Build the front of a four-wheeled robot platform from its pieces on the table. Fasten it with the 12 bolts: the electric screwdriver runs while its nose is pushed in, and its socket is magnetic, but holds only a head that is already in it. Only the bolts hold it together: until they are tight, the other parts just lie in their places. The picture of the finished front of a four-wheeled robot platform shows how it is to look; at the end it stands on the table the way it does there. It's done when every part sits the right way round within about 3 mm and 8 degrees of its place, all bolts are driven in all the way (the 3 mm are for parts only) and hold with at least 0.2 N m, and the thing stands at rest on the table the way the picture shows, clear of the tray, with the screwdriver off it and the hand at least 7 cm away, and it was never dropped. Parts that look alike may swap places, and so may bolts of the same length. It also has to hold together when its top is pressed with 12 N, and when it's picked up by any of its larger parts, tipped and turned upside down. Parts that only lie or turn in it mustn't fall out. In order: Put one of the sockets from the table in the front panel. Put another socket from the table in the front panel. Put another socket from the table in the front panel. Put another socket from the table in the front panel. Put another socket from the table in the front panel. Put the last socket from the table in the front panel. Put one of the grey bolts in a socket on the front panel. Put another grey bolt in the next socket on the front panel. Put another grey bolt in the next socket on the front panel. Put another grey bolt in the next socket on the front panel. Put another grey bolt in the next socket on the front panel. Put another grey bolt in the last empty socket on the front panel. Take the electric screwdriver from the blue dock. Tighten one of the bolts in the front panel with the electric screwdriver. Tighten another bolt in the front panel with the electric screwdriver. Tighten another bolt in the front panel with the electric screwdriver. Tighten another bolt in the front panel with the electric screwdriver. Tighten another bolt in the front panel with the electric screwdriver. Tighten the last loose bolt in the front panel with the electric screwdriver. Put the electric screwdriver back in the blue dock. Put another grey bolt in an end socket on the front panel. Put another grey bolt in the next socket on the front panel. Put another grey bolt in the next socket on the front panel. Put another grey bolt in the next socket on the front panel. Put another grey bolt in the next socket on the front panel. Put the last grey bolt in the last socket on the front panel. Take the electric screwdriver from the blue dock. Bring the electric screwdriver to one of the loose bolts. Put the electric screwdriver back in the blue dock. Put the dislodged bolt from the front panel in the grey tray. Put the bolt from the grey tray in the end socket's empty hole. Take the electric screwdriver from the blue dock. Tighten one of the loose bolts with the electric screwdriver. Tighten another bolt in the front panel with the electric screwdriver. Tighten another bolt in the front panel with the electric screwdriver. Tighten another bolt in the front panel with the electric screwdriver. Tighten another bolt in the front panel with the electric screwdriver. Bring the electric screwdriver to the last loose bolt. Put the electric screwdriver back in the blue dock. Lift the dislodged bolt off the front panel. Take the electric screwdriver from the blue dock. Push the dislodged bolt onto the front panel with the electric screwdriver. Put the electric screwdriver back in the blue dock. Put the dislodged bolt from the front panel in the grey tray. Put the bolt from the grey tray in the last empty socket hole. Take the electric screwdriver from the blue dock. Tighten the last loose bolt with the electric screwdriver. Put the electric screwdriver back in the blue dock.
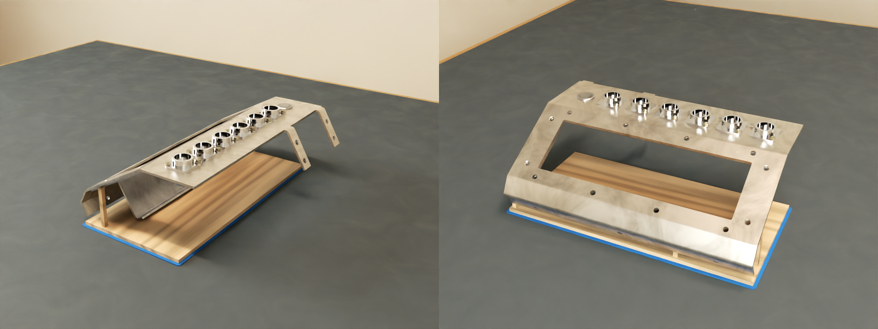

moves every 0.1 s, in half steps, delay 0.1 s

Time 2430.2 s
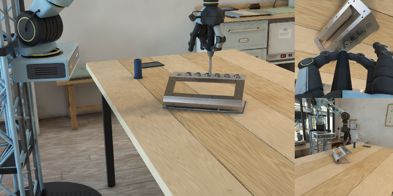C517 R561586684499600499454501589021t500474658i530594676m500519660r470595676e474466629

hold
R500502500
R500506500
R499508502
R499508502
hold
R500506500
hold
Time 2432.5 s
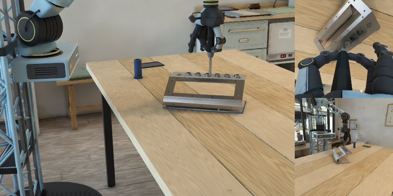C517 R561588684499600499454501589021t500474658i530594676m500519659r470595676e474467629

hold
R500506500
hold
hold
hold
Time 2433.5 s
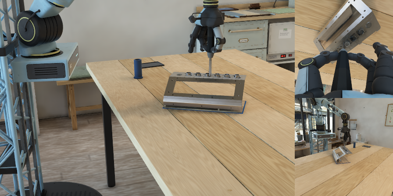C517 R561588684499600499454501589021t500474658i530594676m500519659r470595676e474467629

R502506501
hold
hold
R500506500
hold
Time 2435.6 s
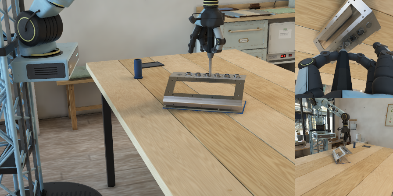C517 R561588684499600499454501589021t500474658i530594676m500519659r470595676e475467629

R500500500
R500500500
R500500500
R500500500
R500498500
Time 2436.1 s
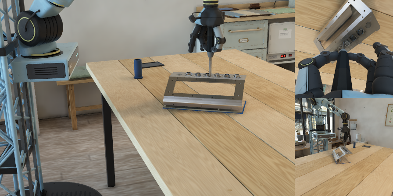C517 R561588684499600499454501589021t500474658i530594676m500519660r470595676e474467629

R500496500
Rt500513493
R502494501
hold
R500492500
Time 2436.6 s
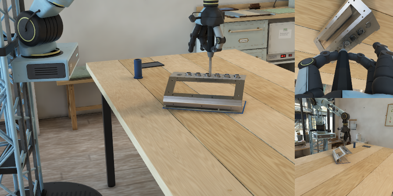C517 R561587684499600499454501589022t500474658i530594676m500519660r470595676e474467629

R500492500
R500494500
hold
hold
R498498499
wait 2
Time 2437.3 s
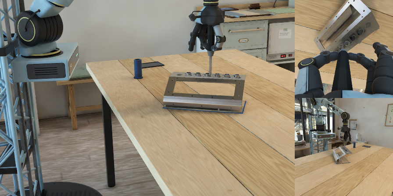C517 R561586684500600499454501589021t500474658i530594676m500519660r470595676e473466629

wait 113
R500496500
R499488502
R496480505
R487466515
R480456527
R468456544500496500500
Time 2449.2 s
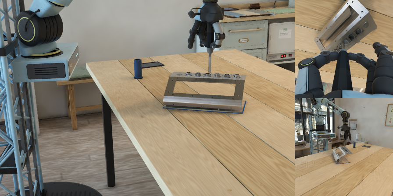C517 R560582685500600499454501589021t500474658i530594676m500519660r470595676e471464630

R460464558500492500500
R453476562500488500500
R452482564500486500500
R450484565500484500500e490488518
R451486568502482501500
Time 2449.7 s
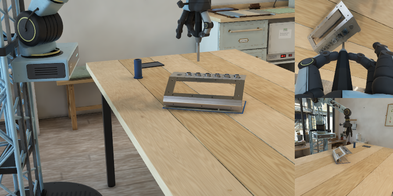C517 R549574700500600499447501585021t500474658i530594676m500519660r470595676e465457636

R448488569502478501500
R449490567502478501500
R449492567502478501500
R452492570502476501500
R452492570500476500500
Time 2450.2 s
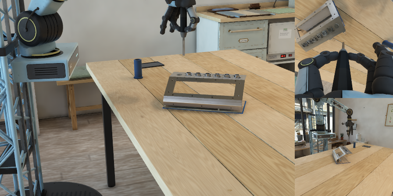C517 R536572718500600499432501573021t500474658i530594676m500519660r470595676e463454642

R452492570500476500500
R451494568503476500500
R451498568503476500500
R451498568502476501500
R452498567502476501500e517508520
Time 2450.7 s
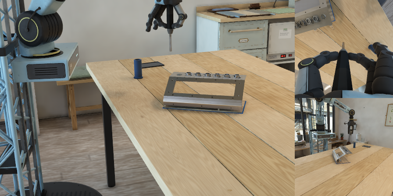C517 R522571737501600500417501556021t500474658i530594676m500519660r470595676e464453649

R452500564502476501500
R452502564502478501500
R452506567502480501500
R450512565503480500500
R450516565503482500500
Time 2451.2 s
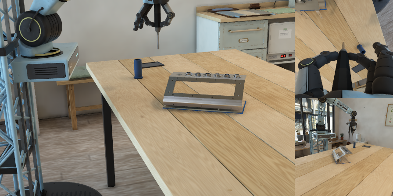C517 R509572755500600501407500537021t500474658i530594676m500519660r470595676e469455657

R449518567502484501500t500512494
R452520567500488500500m500480489
R453520565501490498500
R450520565
R452524564502498501500e519518555
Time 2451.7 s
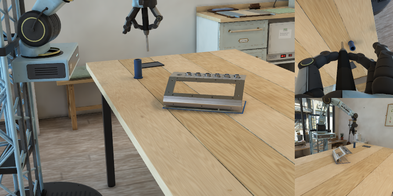C517 R496577773500600501403500524021t500475658i530594676m500519660r470595676e473457670

R458524559
R466522550
R475516533
R486510520
R496504507
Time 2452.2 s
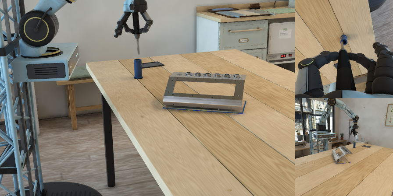C517 R485584787500600501403499523021t500475658i530594676m500519660r470595676e477462684

hold
hold
hold
hold
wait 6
Rt500512495
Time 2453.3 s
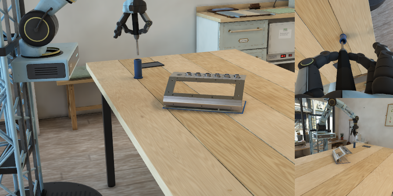C517 R485584788500600502403499523021t500475658i530594676m500519660r470595676e477462684

hold
hold
hold
Rm500480488
hold
hold
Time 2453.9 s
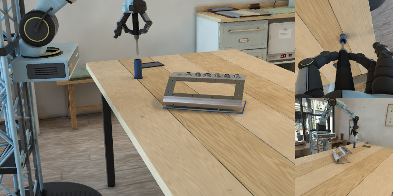C517 R485584788500600502403499523021t500474658i530594676m500519660r470595676e477462684

hold
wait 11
R501504498500500503500
R503510500504500508500
R504518498505500509500
R503526497
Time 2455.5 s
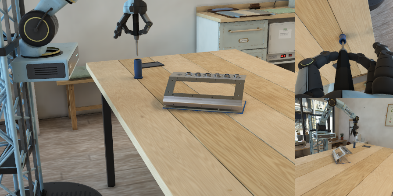C517 R485586789497600503403496523021t500474658i530594676m500519660r470595676e479464684

R498534499
R497544503
R499548502
R500550500e521526515
R500548500
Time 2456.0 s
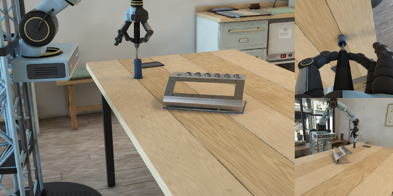C517 R485596789495600504403494523021t500474658i530594676m500519660r470595676e484469686

R501546498
R498536499
R498524499
R500512500
hold
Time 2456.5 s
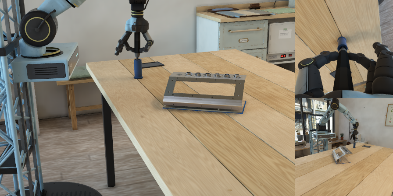C517 R485608789495600504403494523021t500474658i530594676m500519660r470595676e488474690

hold
hold
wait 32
R500500500500500497500
R500502500498500493500
R500506500
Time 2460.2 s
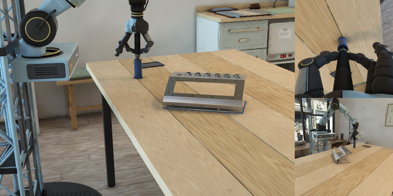C517 R485609789496600504403495523021t500474658i530594676m500519660r470595676e488474690

R501508498500500497500
R500510497
R498508499
R498508499
R501508498
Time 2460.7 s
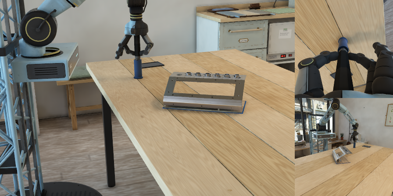C517 R485611789498600503403497523021t500474658i530594676m500519660r470595676e487474692

R500506500
R500504500m500480489
hold
R500500497
hold
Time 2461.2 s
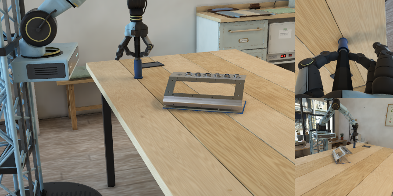C517 R485613789498600503403497523021t500474658i530594676m500519660r470595676e488475693

R501500498
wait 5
Rt500512494
R501502498t500507497m500487494
Rt500501499m500497499
Rt500499500m500500501
Rm500501500
Rt500499500
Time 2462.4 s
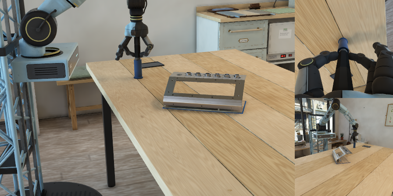C517 R485613789498600503403497523024t500473658i530594676m500521660r470595676e488475693

Rt500499500
Rt500495500m500503500
Rt500491500i500514493m500509500r500513493
Rt500489501i500517491m500514500r500517491
Rt500493500i500517490m500511500r500517490
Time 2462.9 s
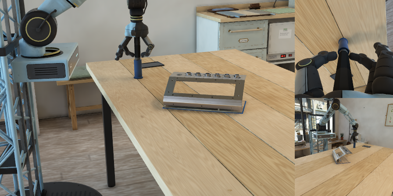C517 R486613788498600503403497523035t500468658i530601673m500526660r470601673e488475693

Rt500498500i500516489m500505500r500516489
Ri500514490r500514490
R500496500i500511492m500499500r500511492
R498486499r500506495
R498472499i500502498
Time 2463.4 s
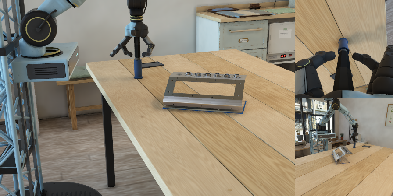C517 R486613788498600503403497523047t500464658i530623658m500534660r470624658e488475693

R501452498r500501499
R502434501i500502498r500503497
R500420503i500503497e478470471
R499414502
R499412502
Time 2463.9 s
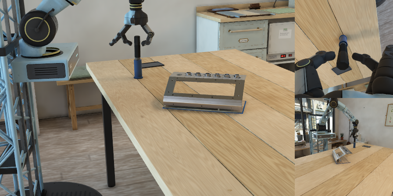C517 R486596789498600504403498523046t500464658i530622659m500534660r470622659e483468688

R499418502
R499436502
R500458500
R500480500
hold
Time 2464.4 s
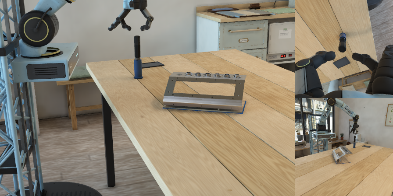C517 R485579789498600504403498523046t500464658i530622659m500534660r470622659e476461682

hold
hold
hold
hold
hold
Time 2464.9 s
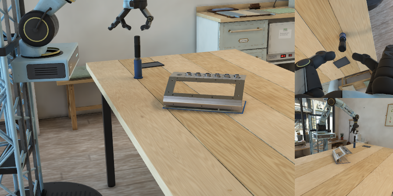C517 R485579789498600503403497523046t500464658i530622659m500534660r470622659e476461682

hold
hold
hold
hold
hold
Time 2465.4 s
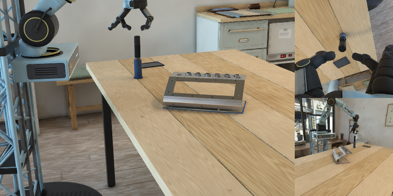C517 R485579789498600503403497523046t500464658i530622659m500534660r470622659e476461682

done
